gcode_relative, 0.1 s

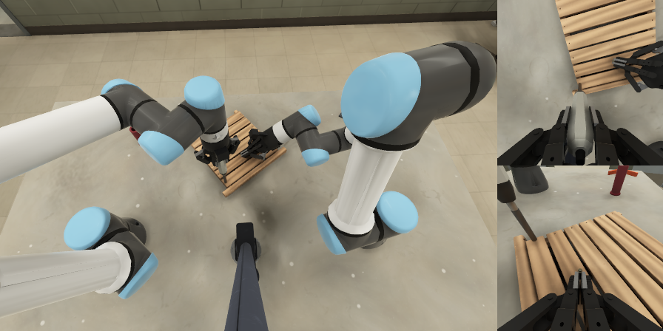R 356 -22 52, -10 77 -64, 99 13 0, 2. L 248 65 210, 0 -1 -100, 38 -93 1, 27. Camera -97 -3 844, 45 -2 -89, -5 -100 0

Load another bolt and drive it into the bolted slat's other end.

T1 G91 G1 X0.0 Y0.0 Z0.0 A0.0 B0.0 C0.0 S0.0
T2 G91 G1 X-0.1 Y-0.9 Z5.7 A0.0 B0.0 C0.0 S16.8
